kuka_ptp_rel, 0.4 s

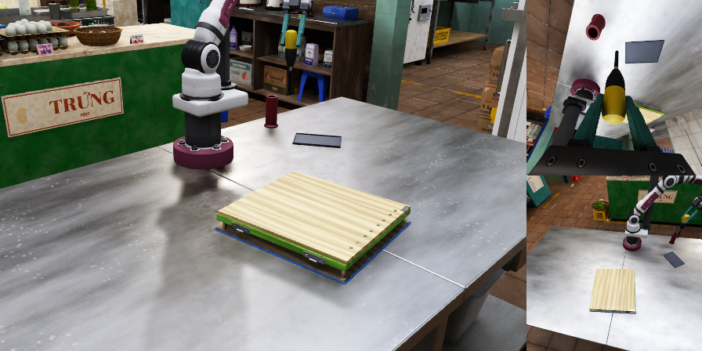R joints -98 32 69 -62 136 109, -5 355 291, 24 -44 -87, 89 46 1, 37. Camera 1113 -875 559, -65 65 -40, 70 71 2

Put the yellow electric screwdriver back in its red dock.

PTP_REL {A1 -5.72, A2 4.02, A3 -4.04, A4 3.77, A5 3.37, A6 9.28}
GRIP(0.0)
